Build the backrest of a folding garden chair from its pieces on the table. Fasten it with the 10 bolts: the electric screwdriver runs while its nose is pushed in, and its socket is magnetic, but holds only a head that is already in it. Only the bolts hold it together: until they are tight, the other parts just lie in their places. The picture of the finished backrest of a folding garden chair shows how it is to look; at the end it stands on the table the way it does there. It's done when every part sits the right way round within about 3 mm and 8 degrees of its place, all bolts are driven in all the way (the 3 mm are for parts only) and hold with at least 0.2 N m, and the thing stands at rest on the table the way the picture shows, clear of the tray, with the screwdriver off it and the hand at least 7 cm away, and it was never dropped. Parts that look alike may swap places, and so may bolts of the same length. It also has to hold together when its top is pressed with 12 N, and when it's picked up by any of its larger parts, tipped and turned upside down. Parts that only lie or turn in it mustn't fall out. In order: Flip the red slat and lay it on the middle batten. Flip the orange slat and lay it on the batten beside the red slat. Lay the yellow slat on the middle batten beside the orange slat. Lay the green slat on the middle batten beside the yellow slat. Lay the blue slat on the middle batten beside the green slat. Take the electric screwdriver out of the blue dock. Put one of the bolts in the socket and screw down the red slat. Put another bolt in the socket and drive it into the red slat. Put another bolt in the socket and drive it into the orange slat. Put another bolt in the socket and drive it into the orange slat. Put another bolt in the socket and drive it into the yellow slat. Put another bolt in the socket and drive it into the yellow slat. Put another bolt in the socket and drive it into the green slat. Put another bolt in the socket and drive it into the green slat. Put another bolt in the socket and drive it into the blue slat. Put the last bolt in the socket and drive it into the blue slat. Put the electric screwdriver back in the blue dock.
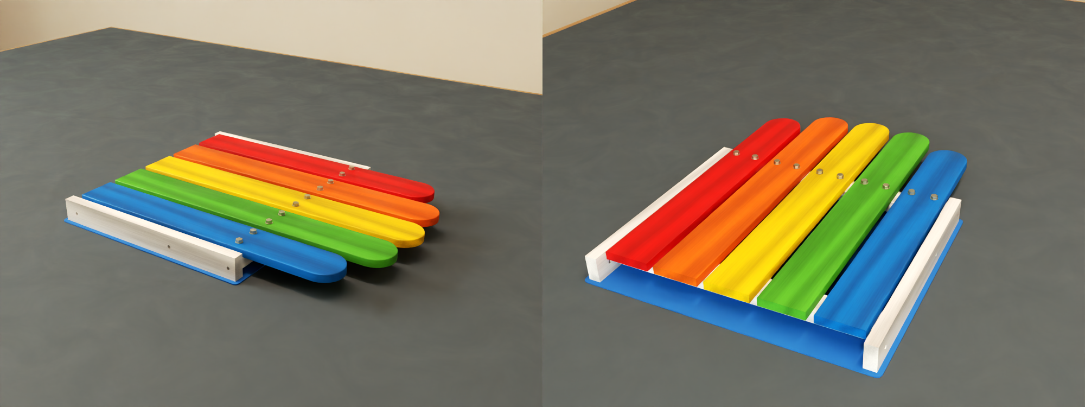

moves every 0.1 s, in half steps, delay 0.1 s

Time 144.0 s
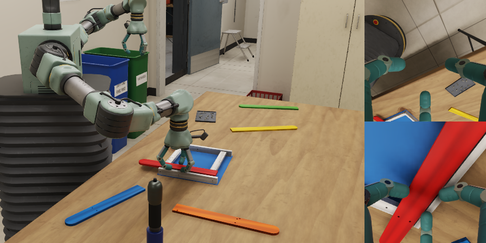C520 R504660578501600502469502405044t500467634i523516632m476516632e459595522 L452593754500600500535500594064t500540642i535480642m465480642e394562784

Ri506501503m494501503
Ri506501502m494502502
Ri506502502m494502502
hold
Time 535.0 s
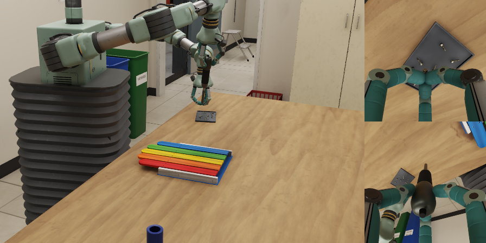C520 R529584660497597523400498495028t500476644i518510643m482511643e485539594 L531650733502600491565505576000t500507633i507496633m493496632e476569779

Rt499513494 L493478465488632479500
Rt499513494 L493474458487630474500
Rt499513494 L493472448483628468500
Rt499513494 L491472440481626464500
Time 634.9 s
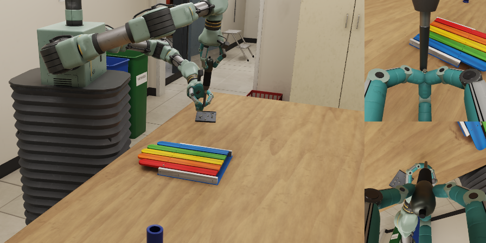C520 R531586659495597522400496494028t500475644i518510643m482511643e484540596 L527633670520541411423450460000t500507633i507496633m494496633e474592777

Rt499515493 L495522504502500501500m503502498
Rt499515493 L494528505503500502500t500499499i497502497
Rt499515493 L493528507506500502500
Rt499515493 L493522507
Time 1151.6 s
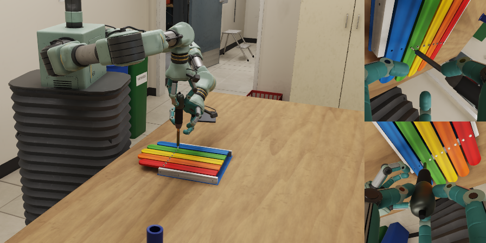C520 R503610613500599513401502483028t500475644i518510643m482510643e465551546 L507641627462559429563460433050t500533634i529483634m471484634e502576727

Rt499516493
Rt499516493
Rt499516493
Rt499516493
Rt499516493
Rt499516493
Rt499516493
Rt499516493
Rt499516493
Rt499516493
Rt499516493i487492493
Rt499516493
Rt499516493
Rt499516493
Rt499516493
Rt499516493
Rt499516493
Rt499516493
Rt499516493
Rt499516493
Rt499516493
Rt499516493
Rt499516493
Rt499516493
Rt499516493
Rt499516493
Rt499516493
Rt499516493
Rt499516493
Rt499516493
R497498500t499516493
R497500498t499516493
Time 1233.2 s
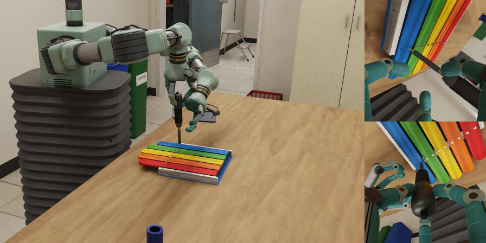C520 R501611616501599514401503486028t500475644i518510644m482510643e467550546 L509640632461559429562460433049t500533634i528483634m472484634e501583734

Rt499516493
R498496506497500500500t499516493
R501498513494500501500t499515493
R503498520491498499500t499515493i486491492
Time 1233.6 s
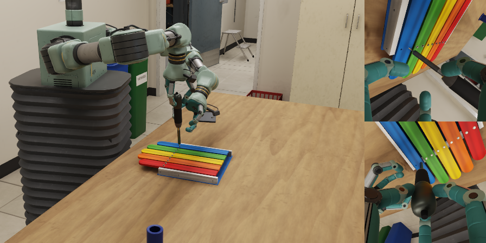C520 R501611617501599513401502486028t500475644i518510644m482510643e468550547 L509640632461559429562460433049t500533634i528483634m472484634e501583734

R507498525491498499500t499515493
R507496527490498500500t499515493
R507496527490500500500t499515493
R506496526488500499500t499515493
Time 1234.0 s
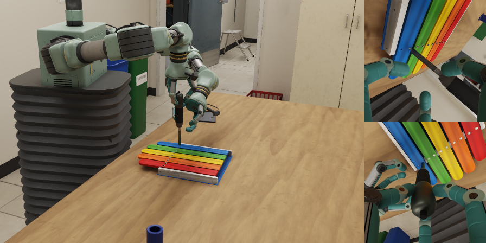C520 R502611621501600507401502485028t500475644i518510643m482510643e472548554 L509640632461559429562460433049t500533634i528483634m472484634e501583734

R505498523491500499500
R504500518493500500500
R502500511496500499500
hold
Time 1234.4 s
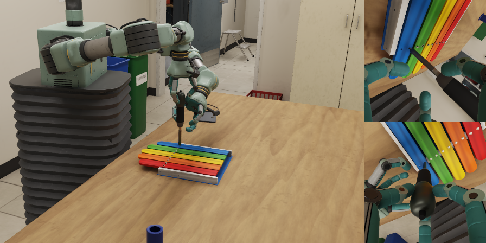C520 R504612624501600502401501485028t500475644i518510643m482510643e475546559 L509640632461559429562460433049t500533634i528483634m472484634e501583734

R498498503
hold
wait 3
Rt499515494
Rt499515493i487492493e507526497
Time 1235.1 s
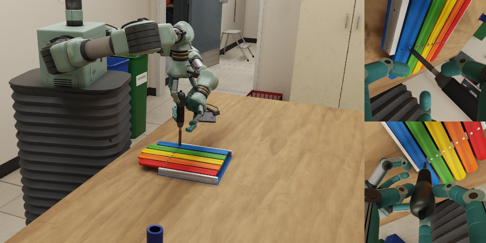C520 R504612625501600501401501485028t500475644i518509643m482510643e475546560 L509640632461559429562460433049t500533634i528483634m472484634e501583734

Rt499515493
Rt499516493
Rt499516493
Rt499516493
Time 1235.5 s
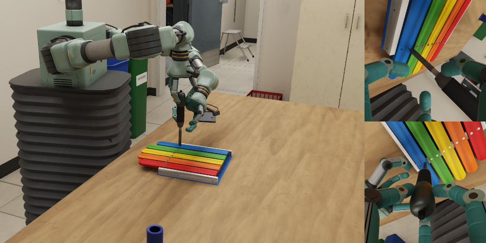C520 R504612625501600501401501485028t500475644i518509643m482510643e476549559 L509640632461559429562460433049t500533634i528483634m472484634e501583734

Rt499516493 L497494498
R498498499497500500500t499516493 L493490495
R500500497496500502500t499516493 L488482489
R500502497496500502500t499516493 L486476485
R498506499t499516493 L486472482
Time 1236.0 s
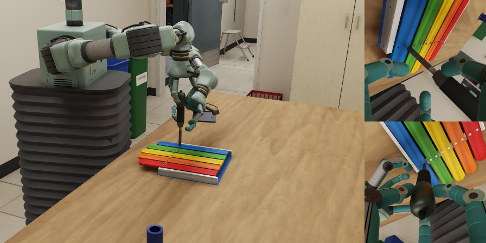C520 R504612624500600500401500485028t500475644i518509643m482510643e476548560 L508638631461559429562460433049t500533634i528483634m472484634e501582733

R497510500t499516493 L487472481
R497512500t499516493 L487476481
R496510499t499516493 L487482481
R496510499499500502500t499516493 L488488482
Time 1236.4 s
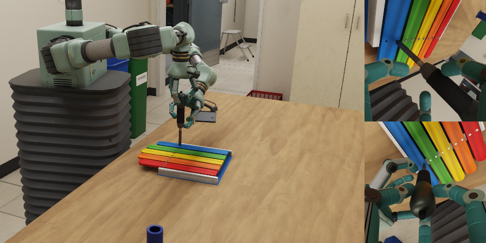C520 R504613624501600499401500485028t500475644i518509643m482510643e476549560 L506634627461559429562460433049t500533634i528483634m472484634e502579731

Rt499516493 L490494480
Rt499516493 L492496484
Rt499515493
Rt499515493m516489490 L497498498
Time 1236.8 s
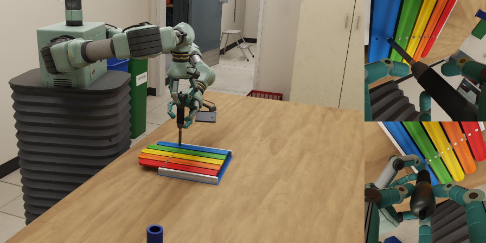C520 R504613624500600499401500485028t500475644i518509643m482510643e476549560 L505634624461559429562460433049t500533634i528483634m472484634e502579729

Rt499515493
Rt499515493 Lt500495499i496503499m504502499
hold
Rt499515494 Lt500496499
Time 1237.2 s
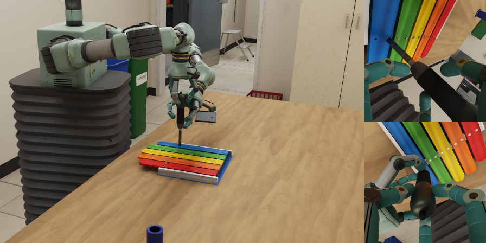C520 R504613624500600499401500485028t500475644i518509643m482510643e476549560 L504634624461559429562460433043t500529633i526485633m474485633e502579729

Rt499515494 Li497501499m502501499
Rt499515494 Lt500499500
Rt499515494 Lt500499500i499500500m501501500
R497506500t499515494 Lt500494500i496502500m504502500
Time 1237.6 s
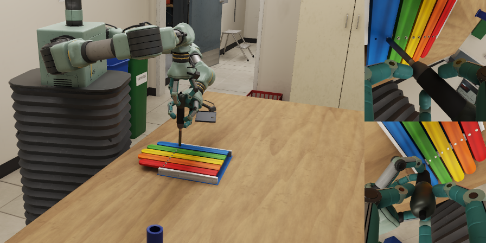C520 R504613624500600499401500485028t500475644i518509643m482510643e476549560 L504634624461559429562460433039t500527633i523486632m476486632e502579729

Rt499515494
Rt499515494 Lt500501500i496503500m504502500
R497506500t499515494i486492493 Lt500500498i499501499m501501499
Rt499515494 Lt500494496i492505495m508505495
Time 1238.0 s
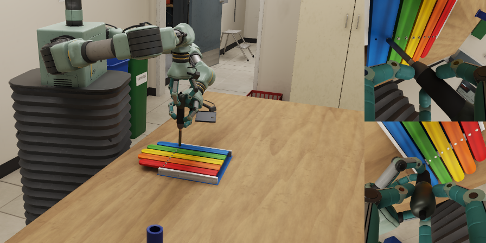C520 R504614624500600499401500485028t500475644i518509643m482510643e477549560 L505634625461559429562460433034t500526633i521488633m479488633e502579729

Rt499515494m515488491 Lt500488493i486508490m514508490
Rt499515494 Lt500487493i483510488m516509489
Rt499515494 Li484509489m514509491
Rt499515494 Lm513509491
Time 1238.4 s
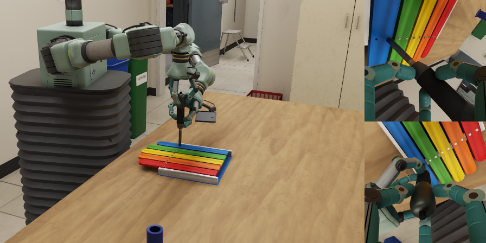C520 R504614624500600499401500485028t500475644i518509643m482510643e477549560 L505634625461559429562460433031t500524632i520488631m481488631e502579729

R496508499t499515494 L497494500t500489494i485509491m513509492
Rt499515494 Li486508492m512508492
Rt499515494 Lt500490494i487508492
Rt499515494 L497496500t500491494i488507493m511508492
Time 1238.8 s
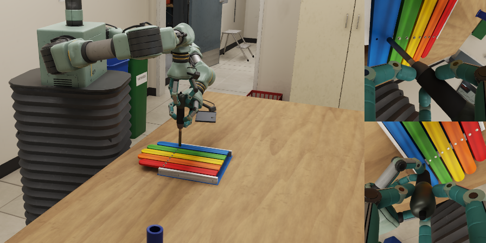C520 R504614624500600499401500485028t500475644i518509643m482510643e477549560 L505634625461559429562460433030t500524632i520489631m481488632e502579729

Rt499515494 Lt500491495i489506494m510508493
Rt499515494 Lt500492495i490506494m509507493
Rt499515494 Li490506495
Rt499515494 Lm508507494
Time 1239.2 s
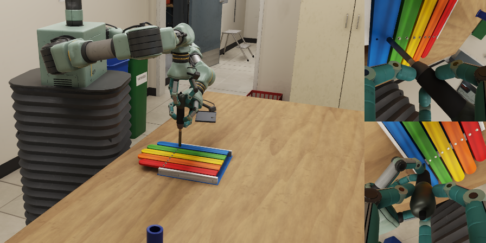C520 R504614624500600499401500485028t500475644i518509643m482510643e477549560 L505634625461559429562460433030t500524632i520489631m481488632e502579729

R497508500t499515494 L497498500i491506495
Rt499515494
Rt499515494
Rt499515494
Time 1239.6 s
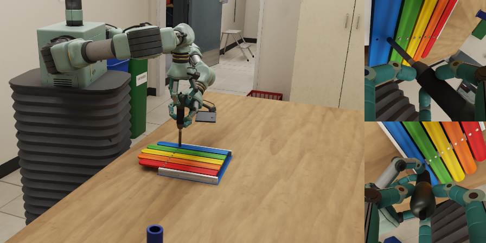C520 R504614624500600499401500485028t500475644i518509643m482510643e477550560 L505634625461559429562460433030t500524632i520489631m481488632e502579729

R496508499t499515494 Li491505496
Rt499515494 L497498500
Rt499515494 Lm508508494
Rt499515494
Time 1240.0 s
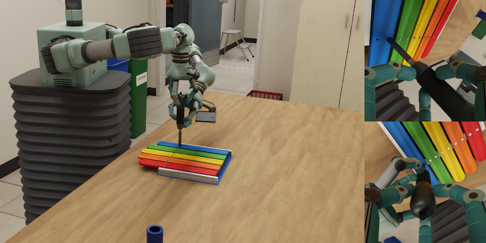C520 R504614624500600499401500485028t500475644i518509643m482510643e477550560 L505634625461559429562460433030t500524632i520489631m481488632e502579729

R498508499t499515494 L497498500
Ri483496492m511484491 Lt500493496i496504498
Li496503499m508508493
Ri483495493 Lt500493496i496502499m507507494
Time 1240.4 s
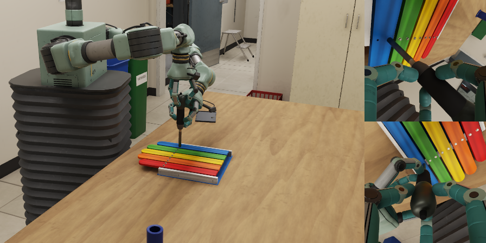C520 R504614624500600499401500485028t500475644i519509643m483511642e477550560 L505634625461559429562460433028t500524633i518491630m481489632e502579729

Li496501499
R497508500 Lt500493496i497501500m506508495
Rm513485491
Li497500500m505508495
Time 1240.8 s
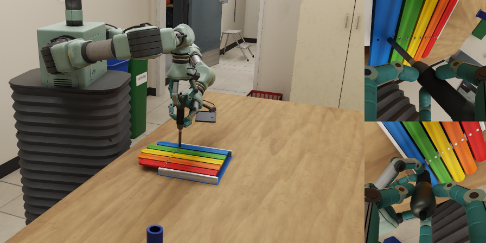C520 R504614624500600499401500485028t500475644i519509643m483511642e477550560 L505635625461559429562460433029t500525633i518491630m481488632e502579729

R498508499 L497498498t500494496
hold
Lt500493496m505509495
Rm513484491
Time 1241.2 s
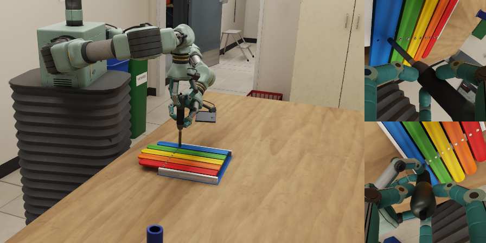C520 R504615624500600499401500485028t500475644i519509643m483511642e477550560 L505635625461559429562460433029t500525633i518491630m481488632e502579729

L496498499i498500501
Rt500516493i484495493 Li498499501
Lm504509494
hold
Rm512484491
Lt500493495
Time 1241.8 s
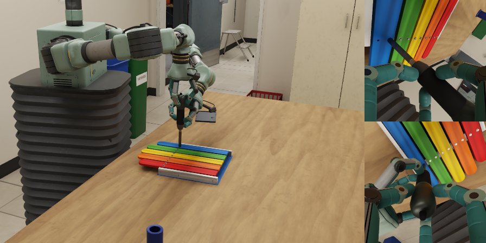C520 R504615624500600499401500485028t500475644i518510643m483511642e477550560 L505635625461559429562460433029t500525633i518491630m481488631e502579729

Lt500492495m505510494
Rm513484491 Li497499501
hold
hold
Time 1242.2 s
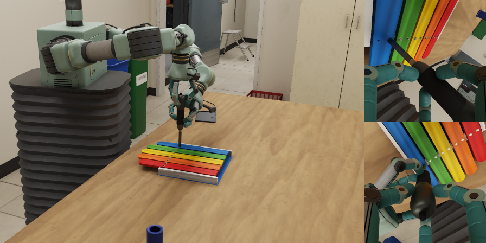C520 R504615624500600499401500485028t500475644i518510643m482511643e477550560 L505635625461559429562460433029t500525633i518492630m481488631e502579729

Li497498501
R497506500 Lt500494496i498499501m505506496
Lt500498499i499500500m501502499
L497498500t500501500i501500500m499500500
R496504499 L497502500t500503500i502499500m498499500
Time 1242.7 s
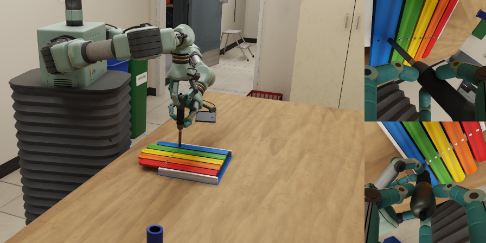C520 R504615624500600499401500485028t500475644i518510643m482510643e477550560 L505635625461559429562460433029t500525633i518492630m481488631e502579729

L497508500t500501500i500499500m499500500
R497502500 L497518500t500501499i501498500m498500500
R497502500i488493494 L497526498t500504500i505497501m495498501
Ri488492494m516487491 L496532495t500508503i513492509m486492509
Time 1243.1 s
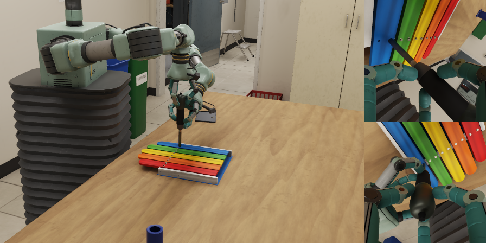C520 R504614624500600499401500485028t500475644i515511642m480509643e477550560 L504636625461559429562460433032t500527633i519491630m479487631e502580729

R497500500i489492494 L495532494t500513511i516490515m482490515
Rm517487491 L495528494t500524513i521486514m477487513
R497500500i489492494 L495524497t500524509i522486508m481489506
R497500500 L498518499i516490503m487493502
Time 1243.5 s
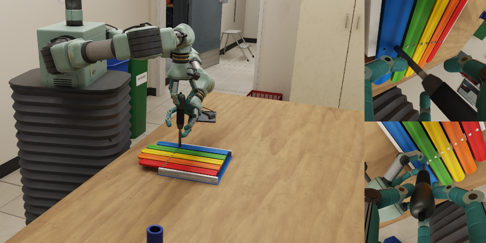C520 R504614624500600499401500485028t500475644i516511643m479509643e477550560 L504643624461559429562460433078t500547645i539478645m457475646e502585727

R497498500m517488490 L500512500
R497494500i489491494
R497490500t499516493m518488490 Lt500502500
R497484500t499516493 Li502499500
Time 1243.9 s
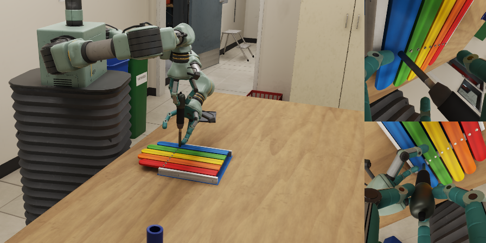C520 R504614624500600499401500485028t500475644i516510643m480509643e477549560 L504645624461559429562460433102t500559646i550471647m448470647e502586727

R496478499t499516493 L497498500t500494500i496502500m503502499
R494468498t499516493 L498494503
R488466496t499516493m517488490 L500488507t500490500i492505500m507504500
R488470496t499516493 L506484519t500491500i490506499m511506500
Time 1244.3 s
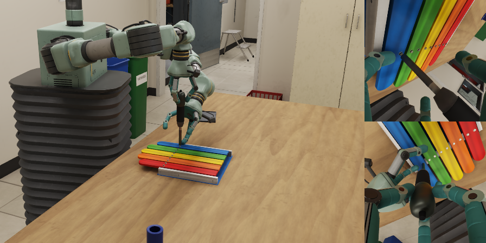C520 R504611624500600499401499485028t500475644i517510643m480509643e476548560 L504645624461559429562460433095t500555646i547472647m450472646e502586727

R490476497t499516493 L514486529i490506496m511506499
R496484499t499516493 L518488537t500494499i490506492m510506495
Rt499516493i488491493 L517488539t500490493i493504493m510506490
Rt499516493 L513488534t500489489i495503494m505503494
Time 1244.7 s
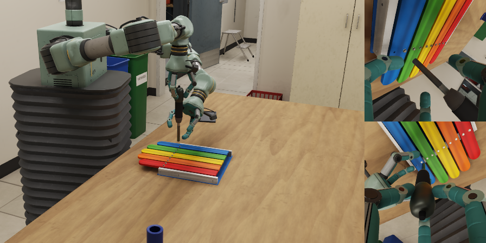C520 R502607623500600499401500485028t500475644i517510643m480510643e475545559 L507643629461559429562460433068t500545646i534480641m464479644e501585732

R497496500t499516493 L510490524t500491491i496503494m504502494
Rt499516493 L505492513t500497495m503502495
Rt499516493 Lm503502496
Rt499516493m518488490 Lt500500499
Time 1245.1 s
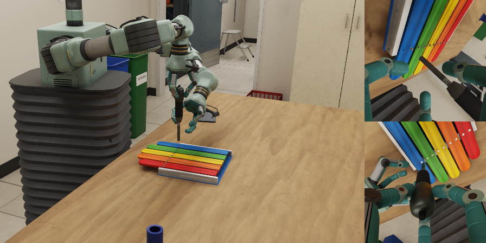C520 R502607623500600499401499485028t500475644i517510643m480510643e475545559 L509641633461559429562460433052t500534635i529484634m470483635e501584734

Rt499516493 Lt500499499
Rt499516493i488491493 Lt500499503i496502499m504502498
Rt499516493 Lt500496501i493504497m508504496
Rt499516493m517488490 Lt500500501i501499500m500499500
